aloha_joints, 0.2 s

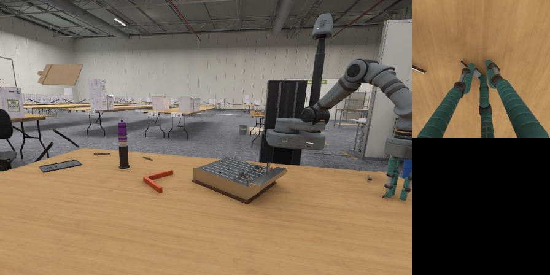R joints -44 17 39 96 -14 52 58, 531 286 776, 1 0 -100, 71 71 0, 29. Torso joints 634. Base. Camera 1293 -252 1086, -96 -19 -19, -19 98 2
[-0.760, 0.294, 0.683, 1.677, -0.248, 0.905, 1.015, 0.23, 0.634, 0.000, 0.000, 0.000]

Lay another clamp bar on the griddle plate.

[-0.760, 0.294, 0.682, 1.677, -0.248, 0.905, 1.014, 0.16, 0.634, 0.000, 0.000, 0.000]
